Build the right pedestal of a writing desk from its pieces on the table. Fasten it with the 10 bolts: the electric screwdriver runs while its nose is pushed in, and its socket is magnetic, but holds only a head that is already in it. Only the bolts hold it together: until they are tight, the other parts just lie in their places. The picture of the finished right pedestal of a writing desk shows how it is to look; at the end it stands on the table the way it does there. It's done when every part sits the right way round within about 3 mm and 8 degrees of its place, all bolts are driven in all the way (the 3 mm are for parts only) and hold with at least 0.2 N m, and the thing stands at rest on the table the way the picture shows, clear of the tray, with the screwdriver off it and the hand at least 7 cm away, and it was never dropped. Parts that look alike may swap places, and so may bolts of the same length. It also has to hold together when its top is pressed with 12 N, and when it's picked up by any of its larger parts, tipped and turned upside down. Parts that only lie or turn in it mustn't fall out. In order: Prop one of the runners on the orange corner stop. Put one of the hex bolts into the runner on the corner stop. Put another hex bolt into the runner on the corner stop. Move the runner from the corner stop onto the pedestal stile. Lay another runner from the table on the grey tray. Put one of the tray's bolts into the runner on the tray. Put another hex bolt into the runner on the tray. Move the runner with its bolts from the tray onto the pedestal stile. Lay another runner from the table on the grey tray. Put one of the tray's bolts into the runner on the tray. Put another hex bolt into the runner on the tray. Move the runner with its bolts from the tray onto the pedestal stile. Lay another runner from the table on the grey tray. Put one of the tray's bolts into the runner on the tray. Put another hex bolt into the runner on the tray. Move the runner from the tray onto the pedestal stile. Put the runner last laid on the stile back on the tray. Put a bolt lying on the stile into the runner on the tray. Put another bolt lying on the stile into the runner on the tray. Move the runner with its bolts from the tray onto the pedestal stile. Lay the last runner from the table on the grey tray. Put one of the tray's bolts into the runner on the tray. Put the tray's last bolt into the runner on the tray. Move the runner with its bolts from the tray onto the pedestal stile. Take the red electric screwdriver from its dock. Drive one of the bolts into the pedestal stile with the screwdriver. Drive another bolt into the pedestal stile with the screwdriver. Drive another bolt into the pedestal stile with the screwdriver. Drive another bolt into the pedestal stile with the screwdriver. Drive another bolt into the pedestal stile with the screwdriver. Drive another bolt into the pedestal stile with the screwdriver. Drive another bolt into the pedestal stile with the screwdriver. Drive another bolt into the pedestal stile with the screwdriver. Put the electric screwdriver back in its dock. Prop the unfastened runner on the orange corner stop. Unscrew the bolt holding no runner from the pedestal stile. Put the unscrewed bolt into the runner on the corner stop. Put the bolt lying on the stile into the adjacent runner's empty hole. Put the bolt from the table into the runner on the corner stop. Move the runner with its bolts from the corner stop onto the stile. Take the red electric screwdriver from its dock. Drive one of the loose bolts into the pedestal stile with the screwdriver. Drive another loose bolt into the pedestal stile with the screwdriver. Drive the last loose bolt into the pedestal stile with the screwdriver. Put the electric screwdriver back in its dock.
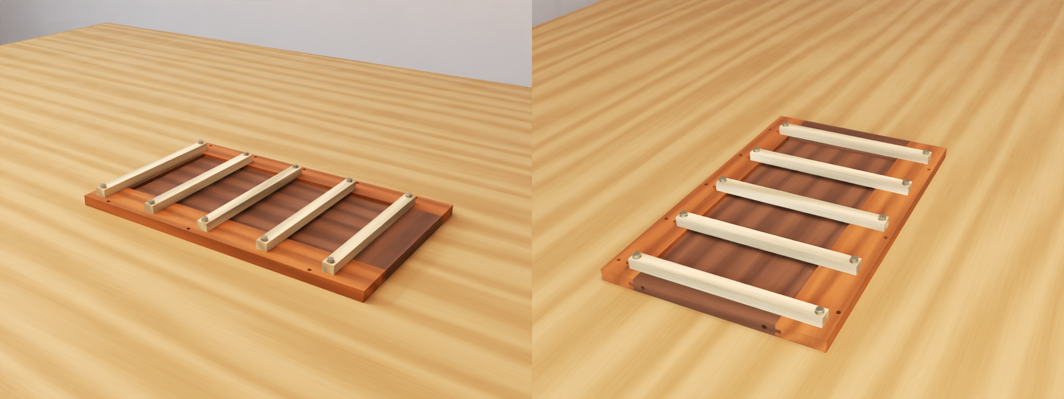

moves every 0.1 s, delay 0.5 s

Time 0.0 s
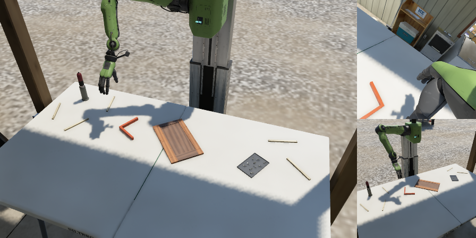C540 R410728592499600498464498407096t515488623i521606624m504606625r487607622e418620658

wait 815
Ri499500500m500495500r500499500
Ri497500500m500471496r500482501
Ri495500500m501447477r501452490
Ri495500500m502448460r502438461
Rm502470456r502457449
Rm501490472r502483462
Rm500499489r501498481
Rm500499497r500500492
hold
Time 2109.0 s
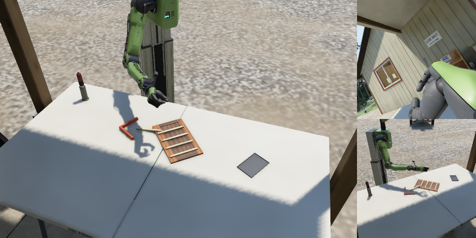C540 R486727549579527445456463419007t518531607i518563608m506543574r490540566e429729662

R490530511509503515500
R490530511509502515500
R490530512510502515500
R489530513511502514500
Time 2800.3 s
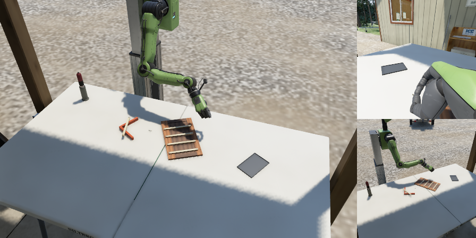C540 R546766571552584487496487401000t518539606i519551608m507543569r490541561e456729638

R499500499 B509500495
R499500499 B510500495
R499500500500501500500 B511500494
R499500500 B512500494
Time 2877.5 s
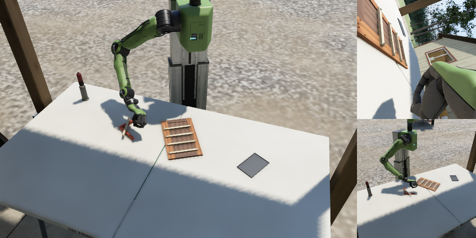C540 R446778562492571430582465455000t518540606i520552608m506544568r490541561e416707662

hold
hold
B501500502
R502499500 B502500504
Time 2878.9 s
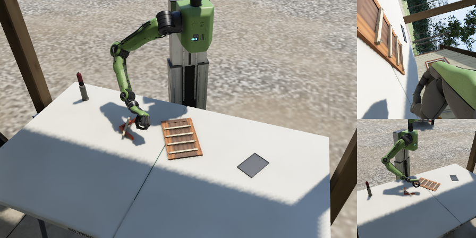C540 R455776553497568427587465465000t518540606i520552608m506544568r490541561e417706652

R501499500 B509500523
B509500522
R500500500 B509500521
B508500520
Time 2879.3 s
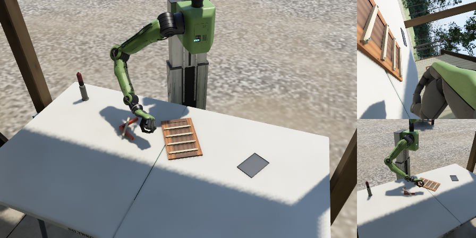C540 R464775545503568426589465471000t518540606i520552608m506544568r490541561e419706641

R499501500 B508500519
R498501500 B507500517
R498502500501501500500 B506500514
R497502501 B504500511
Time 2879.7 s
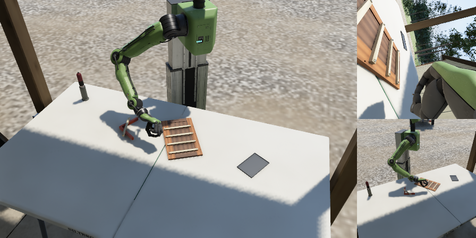C540 R473775537508568427591465477000t518540606i520552608m506544568r490541561e422706630

R497502501 B503500508
R496502501 B503500506
R497503500
R497503500500501500500
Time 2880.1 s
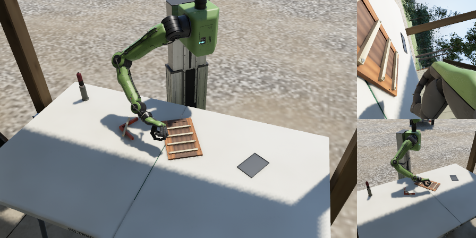C540 R480775532511568428592465481000t518540606i520552608m506544568r490541561e424706622

R497502500
R498501501
hold
R500500500501500501500
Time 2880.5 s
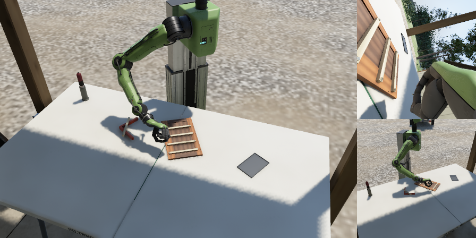C540 R481777530512568428592465483000t518540606i520552608m506544568r490541561e426706619

hold
R500500500500500500500
hold
hold
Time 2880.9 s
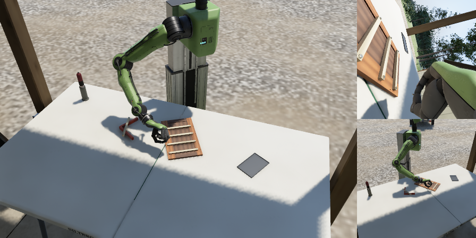C540 R481777530512568428592465482000t518540606i520552608m506544568r490541561e426707619

hold
hold
hold
hold
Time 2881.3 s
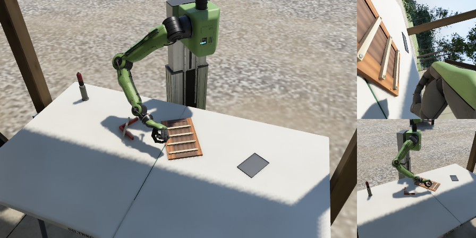C540 R480777530511569428592466482000t518540606i520552608m506544568r490541561e426706619

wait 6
R500498500500499501500
R498495500498496502500
R493495502497493503500
R484499506496490506500
R475504511495488509500
R468508516494487511500
R462509519494486512500
R458509521494486512500
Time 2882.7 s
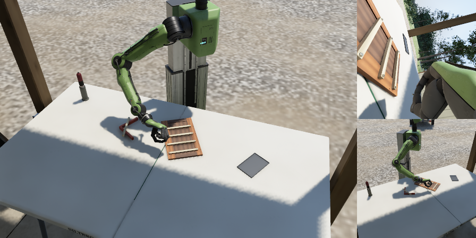C540 R479776530514567427594468488000t518540606i520552608m506544568r490541561e424704617

R457508522494487511500
R472505515496492506500
R490501505
hold
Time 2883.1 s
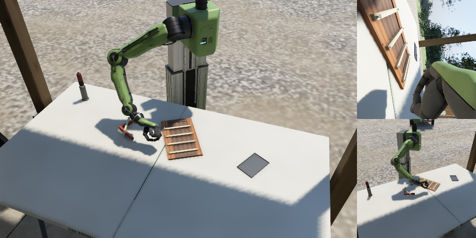C540 R466779537518564425598483509000t518540606i520552608m506544568r490541561e419695615

R501500499
hold
hold
hold
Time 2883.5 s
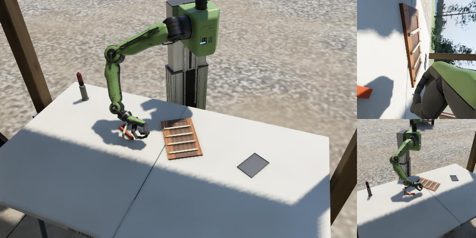C540 R454781543522561424597493522000t518540606i520552608m506544568r490541561e418691614

hold
R500500500500500501500
R496500503500499502500
R489500506499496503500
R479501512498493504500
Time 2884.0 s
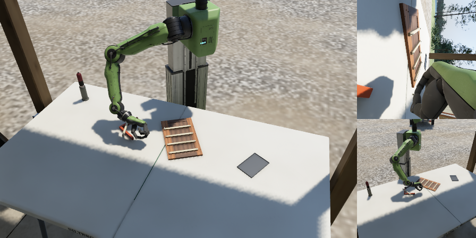C540 R454781543521561424597493522000t518540606i520552608m506544568r490541561e418691614

R470501518497491506500
R464501522496491507500
R460501523495492508500
R462503523495494509500
R466507522495498509500
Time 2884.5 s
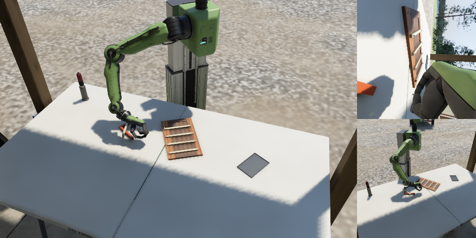C540 R451781545522561424597497526000t518540606i520552608m506544568r490541561e417689613

R477510516497503506500
R490510507498505503500
R498508501499504502500
hold
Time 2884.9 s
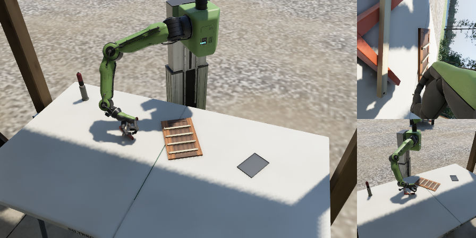C540 R434781554525559423592510538000t518540606i520552608m506544568r490541561e416686615

R500501500500501500500
hold
hold
hold
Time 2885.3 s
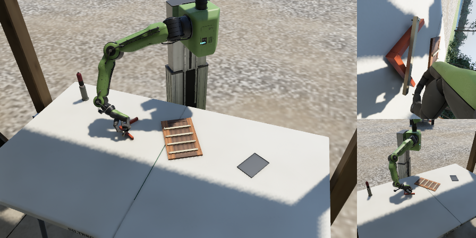C540 R426785559518557420592518534000t518540606i520552608m506544568r490541561e416689619

hold
hold
hold
hold
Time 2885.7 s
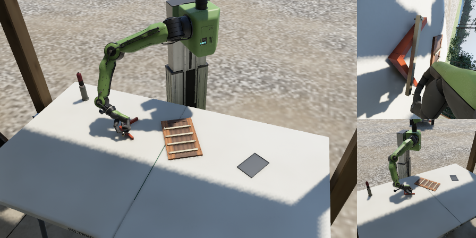C540 R426786559517557419593518533000t518540606i520552608m506544568r490541561e417689619

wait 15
R500501500501501500500
R499502500501502499500
R499502501501502499500
R499502501500502500500
R499502500
R500502500500501500500
R501501500500501500500
hold
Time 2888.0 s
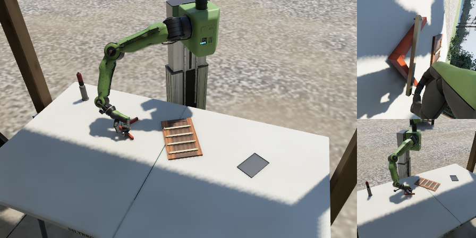C540 R425786559516557420593518531000t518540606i520552608m506544568r490541561e417690620

R501500500
hold
R501500500
R501500499
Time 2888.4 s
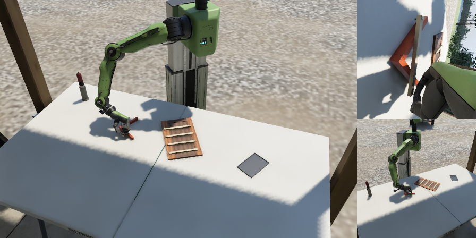C540 R425787560514557419594518529000t518540606i520552608m506544568r490541561e417690620

R501500499500501500500
hold
R500500500
hold
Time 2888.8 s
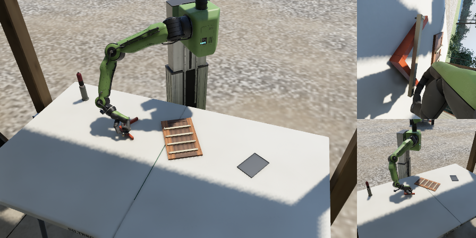C540 R425787560514557419594518529000t518540606i520552608m506544568r490541561e417691620

hold
hold
hold
hold
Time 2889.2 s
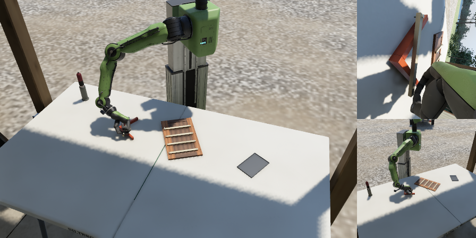C540 R426788559514557419594518528000t518540606i520552608m506544568r490541561e417691620

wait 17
R500500500499500499500
R500500500497501497500
R499500501496502496500
R500500501495502495500
R500500501495502495500
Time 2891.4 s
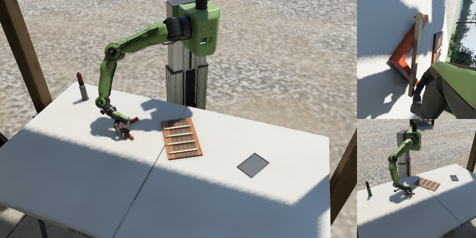C540 R426788559514557419594518528000t518540606i520552608m506544568r490541561e417691620

R500501501495503495500
R499501501495503495500
R499500501495502496500
R499500500495502496500
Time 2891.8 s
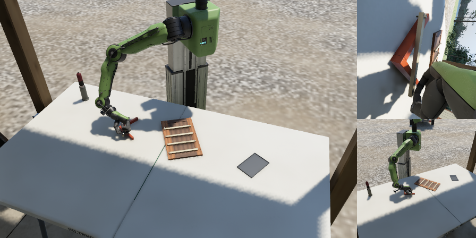C540 R425787559515552416596514525000t518540606i520552608m506544568r490541561e419695622

R500501500495503495500
R500501501495503496500
R500501501495502497500
R500500501497502498500
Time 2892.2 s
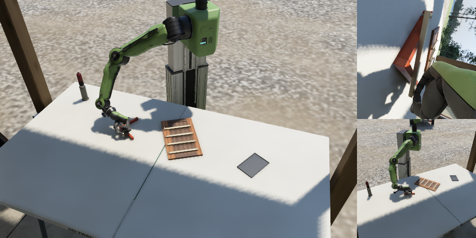C540 R425787559515545412597509521000t518540606i520552608m506544568r490541561e422701624

R500500500499501499500
hold
hold
hold
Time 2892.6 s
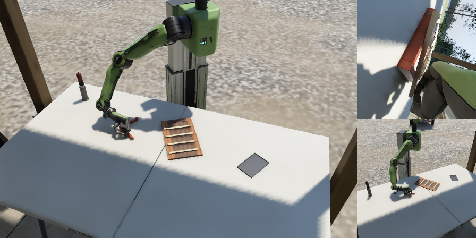C540 R425787559514537408598504517000t518540606i520552608m506544568r490541561e426706625

hold
hold
hold
hold
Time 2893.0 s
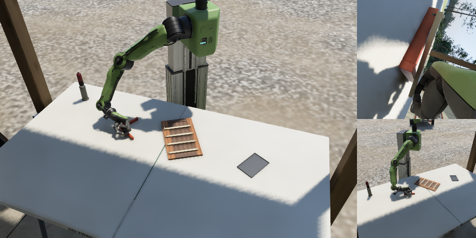C540 R425787559514536408599503516000t518540606i520552608m506544568r490541561e426707625

hold
hold
hold
hold
hold
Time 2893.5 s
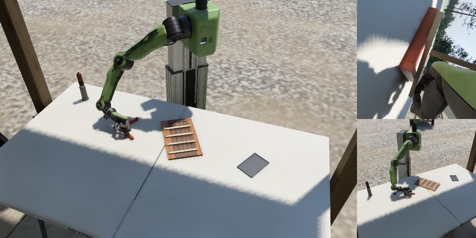C540 R425787559514536408599503516000t518540606i520552608m506544568r490541561e426707625

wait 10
Rt501502499i500498499
Rt500501500i500499500
Rt500499500i500501500
Rt500498500i500502500
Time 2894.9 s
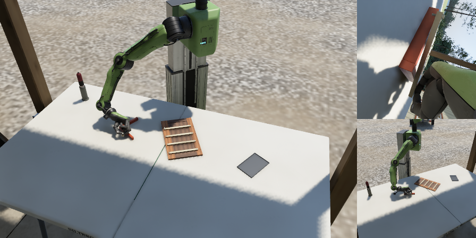C540 R425787559514536408599503516000t518540606i520552608m506544568r490541561e426707625

Rt500497500i500503500
Rt500499500i500502500
hold
Rt500501500
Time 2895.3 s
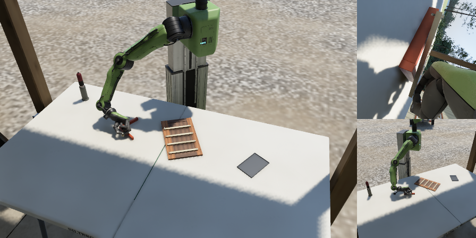C540 R425787559514536408599503516000t518539606i519552608m506544568r490541561e426707625

hold
R500500501
hold
R500499501
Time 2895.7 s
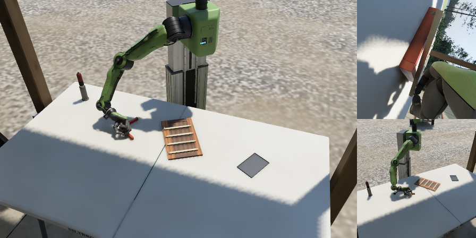C540 R425787559514536408599503516000t518537606i519555608m506544568r490541561e426707625

R499499501t500498500i500502500
R499499501500500500500
R500499501
R500499501t500497500i499504500m500500502r500499502
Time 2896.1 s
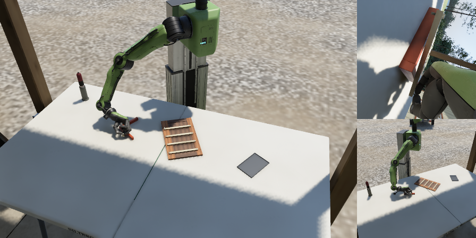C540 R425787560514536408599503516000t518538606i519555608m506544568r490541561e426707625

R500498501m500499504r500499504
R499496500500499499500m500499504
R500494500500497499500m500500502r500500503
R499493500499497499500m500500502
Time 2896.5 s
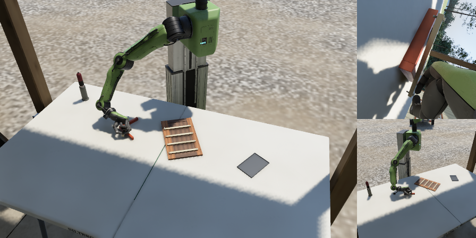C540 R424787560514536408599503516000t518536606i519557608m506544568r490541561e426707625

R500493499499498499500
hold
R501498500
R500499500500500500500
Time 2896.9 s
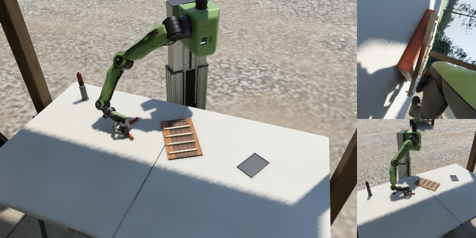C540 R424785560516536408598502518003t518534606i518560608m506543572r490540565e425706624

hold
hold
hold
hold
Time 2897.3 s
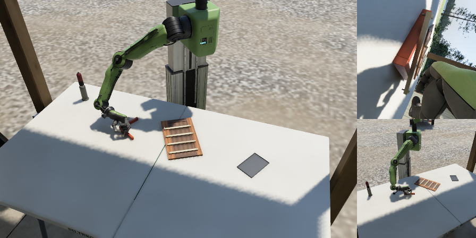C540 R424784560519535408598501520003t518534606i518561608m506543574r490540566e425705624

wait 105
R500496500500498499500
R500489498499495499500t500499500
R502481491500492499500
R507476482503490497500i500501500
R514484474507494496500
R522500468512503495500
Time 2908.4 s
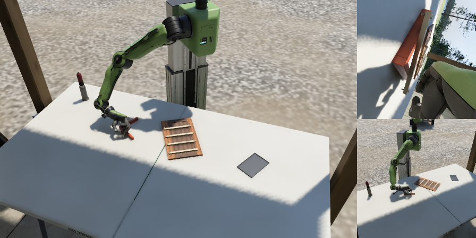C540 R424783560519535408598501520003t518534606i518561608m506543574r490540566e425705624

R525510467514509495500
R520509473511510496500
R510505487506506498500
hold
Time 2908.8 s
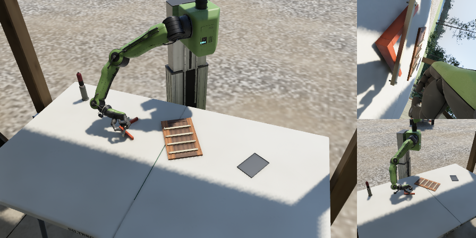C540 R428775553530538413595496531005t518533606i518561608m506543574r490540566e421698618

hold
R500500500
hold
hold
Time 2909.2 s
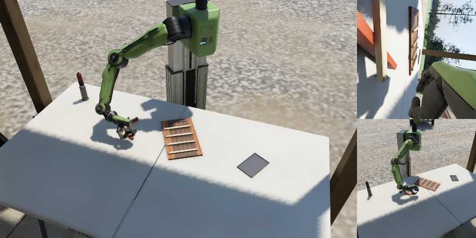C540 R435779542523550417597487519005t518533606i518561608m506543574r490540566e421699616

Rt500499500
R502499498502500500500t499498500i499502500
R506499494504502499500
R512499489508504497500t500499500
R517499486511505496500
R519499483513507496500
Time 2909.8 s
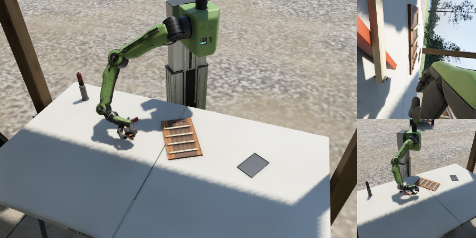C540 R435779542522551417597487518005t518533606i518561608m506543574r490540566e421699616

R520498482515509496500
R522498482515510496500
R522497483514511497500
R521497483513512497500
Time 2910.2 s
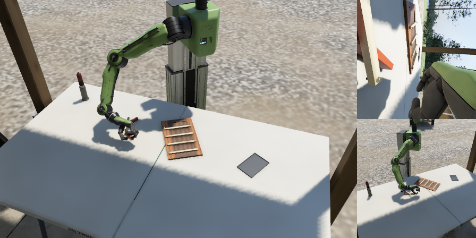C540 R439779539521557421598482513007t517531606i518563608m506543574r490540566e420697614

R521497484511514498500
R520497485510515498500
R519495486509515498500
R517496487507516499500
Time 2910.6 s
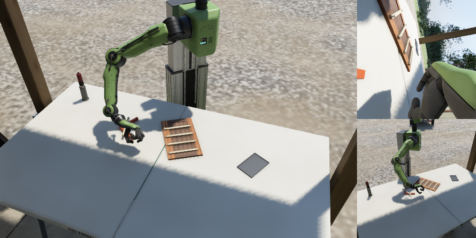C540 R448779532515572432597476495007t518531606i518563608m506543574r490540566e419693609

R515497489506517499500
R514497491505517498500
R513496491504517497500
R511497492503517496500
